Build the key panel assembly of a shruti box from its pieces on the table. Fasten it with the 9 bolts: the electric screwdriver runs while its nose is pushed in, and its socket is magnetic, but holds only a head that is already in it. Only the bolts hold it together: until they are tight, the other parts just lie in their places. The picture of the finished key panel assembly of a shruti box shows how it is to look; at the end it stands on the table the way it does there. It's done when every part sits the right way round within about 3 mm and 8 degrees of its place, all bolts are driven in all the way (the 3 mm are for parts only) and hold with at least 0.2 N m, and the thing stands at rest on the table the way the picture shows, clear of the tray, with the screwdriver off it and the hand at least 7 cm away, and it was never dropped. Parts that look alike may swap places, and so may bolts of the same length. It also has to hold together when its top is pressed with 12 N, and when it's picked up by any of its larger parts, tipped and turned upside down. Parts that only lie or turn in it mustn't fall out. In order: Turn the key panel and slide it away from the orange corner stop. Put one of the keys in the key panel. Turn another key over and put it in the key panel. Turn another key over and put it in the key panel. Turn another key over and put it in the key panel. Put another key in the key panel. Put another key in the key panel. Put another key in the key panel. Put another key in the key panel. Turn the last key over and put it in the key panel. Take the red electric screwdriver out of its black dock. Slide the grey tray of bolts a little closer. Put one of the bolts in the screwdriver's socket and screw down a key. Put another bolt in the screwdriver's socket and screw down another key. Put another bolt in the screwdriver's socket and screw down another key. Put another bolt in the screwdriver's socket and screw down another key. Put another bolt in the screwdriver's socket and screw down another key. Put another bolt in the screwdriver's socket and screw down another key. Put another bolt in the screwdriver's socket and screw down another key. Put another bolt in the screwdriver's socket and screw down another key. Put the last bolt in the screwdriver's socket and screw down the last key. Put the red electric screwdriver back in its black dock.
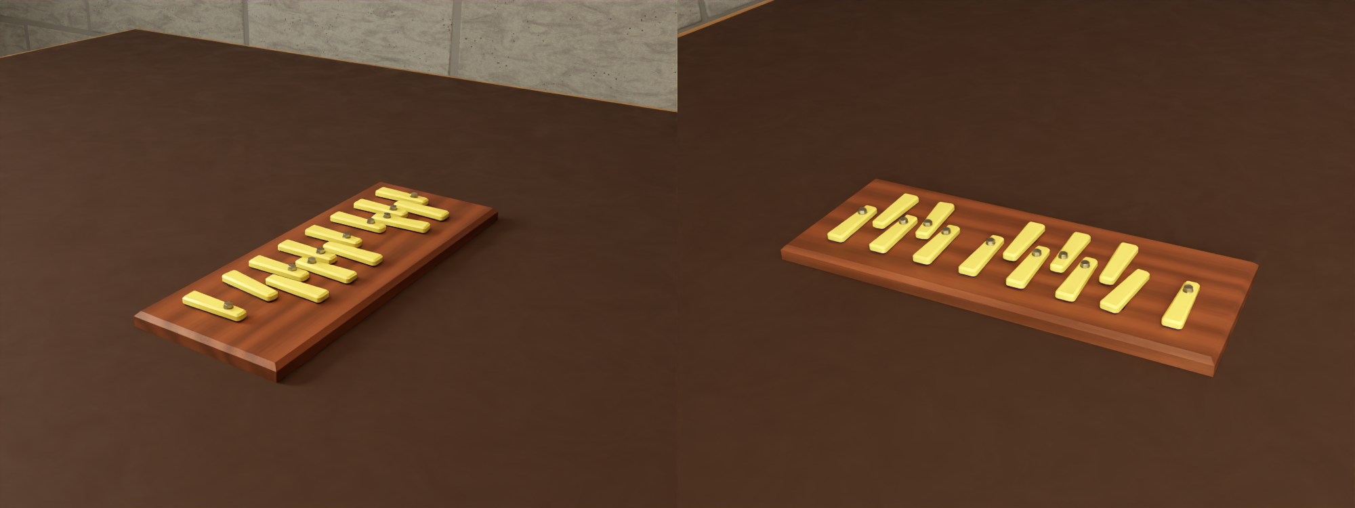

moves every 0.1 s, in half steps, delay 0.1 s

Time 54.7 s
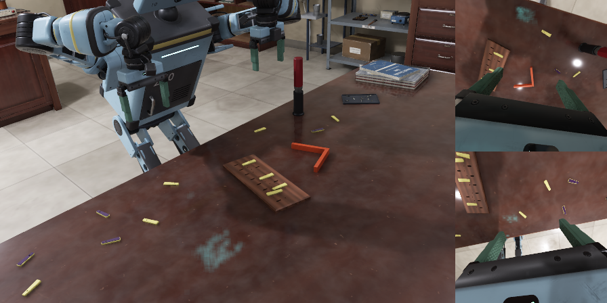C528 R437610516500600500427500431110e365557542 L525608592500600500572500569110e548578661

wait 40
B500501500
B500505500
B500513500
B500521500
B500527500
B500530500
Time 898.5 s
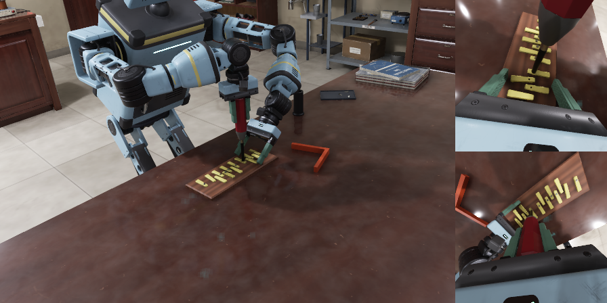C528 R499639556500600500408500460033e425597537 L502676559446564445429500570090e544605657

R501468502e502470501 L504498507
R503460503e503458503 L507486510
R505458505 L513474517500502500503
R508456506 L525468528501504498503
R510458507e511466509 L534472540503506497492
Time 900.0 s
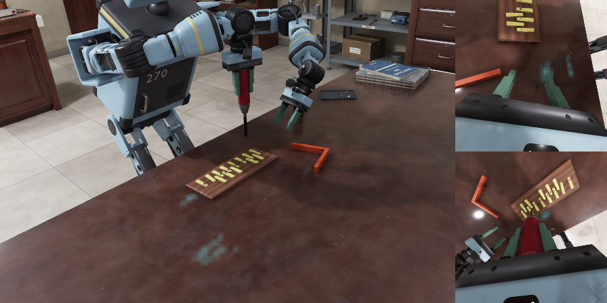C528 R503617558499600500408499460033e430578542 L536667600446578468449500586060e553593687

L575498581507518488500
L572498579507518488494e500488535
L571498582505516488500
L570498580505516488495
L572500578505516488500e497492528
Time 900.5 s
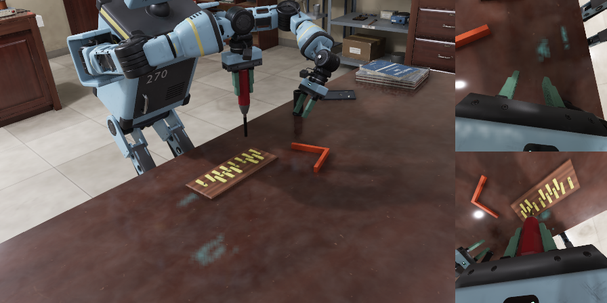C528 R503617558499600500408499460033e430579542 L556667622452585480463501593048e554591698

L572502578506512486494
L574500579506502484500
L574498577506490484494
L574500579508476483500
L574502579510466483494
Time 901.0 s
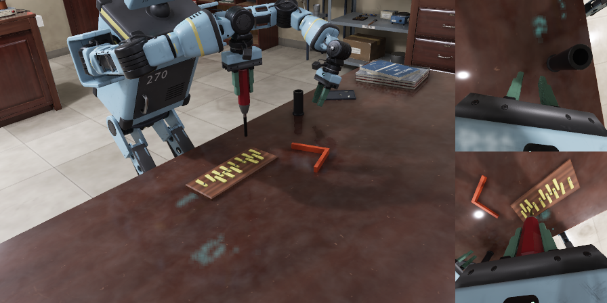C528 R503617558499600500408499460033e430579542 L576667644463592486467501595031e552590709

L576502578509460481500
L575500576511458480494
L578498578514458482500
L578498578514458484494
L578496578515458486500
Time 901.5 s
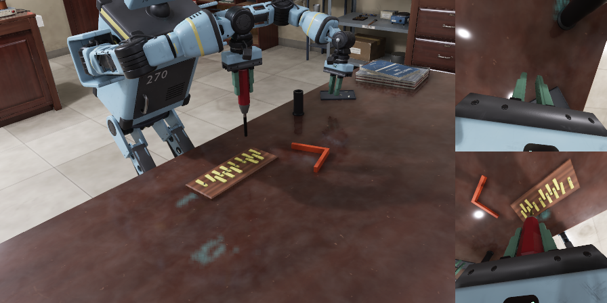C528 R503617558499600500408499460033e430579542 L597667665484598486436500577019e550590720

L574498577515460487496
L568504570515462487500
L554512558514468490500
L536520540510480493500
L523522523507488496500
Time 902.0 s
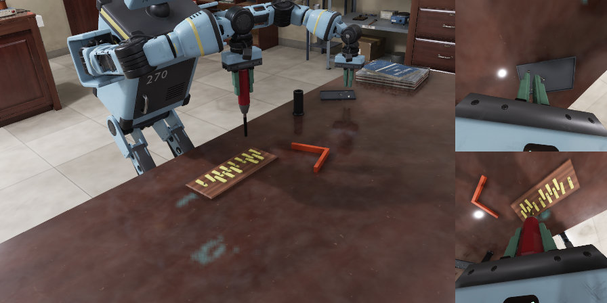C528 R503617558499600500408499460033e430579542 L615668685498600496412500548008e550592720

L510520512
L501514504
L500508500
hold
hold
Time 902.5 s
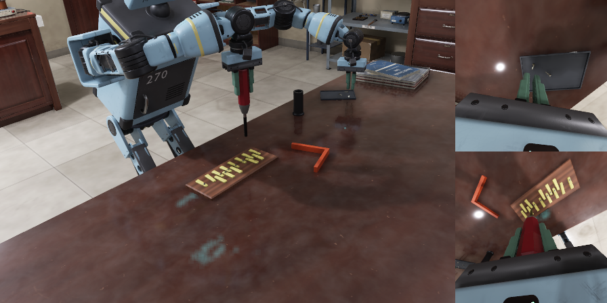C528 R503617558499600500408499460033e430579542 L618672688500600499410500544008e551594717

hold
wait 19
L500500500500498500500
L498504501500496500500
L498508499500494500500
L498516499500492500500
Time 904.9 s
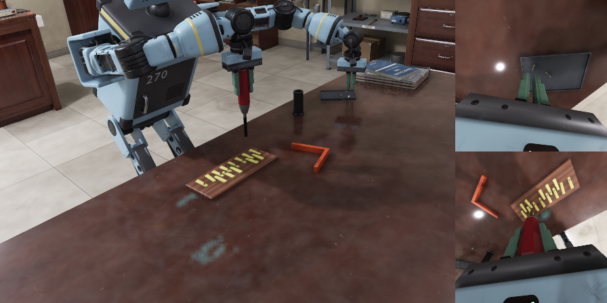C528 R503617558499600500408499460033e430579542 L618672688500600499409500542008e551594717

L497520497500490500500
L497522497500490500500
L497522497500492500500
L498518499
L500512500500498500500
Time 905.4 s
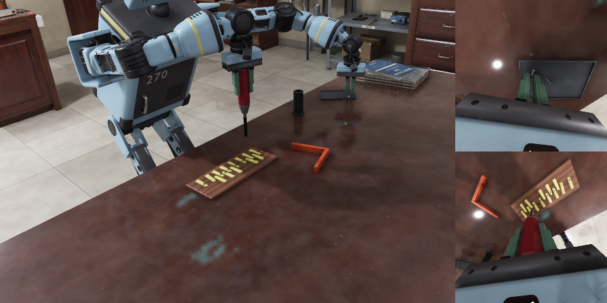C528 R503617558499600500408499460033e430579542 L618678687500600500406500535008e551596716

L500508500
L500504500
hold
L500502500500500500492
hold
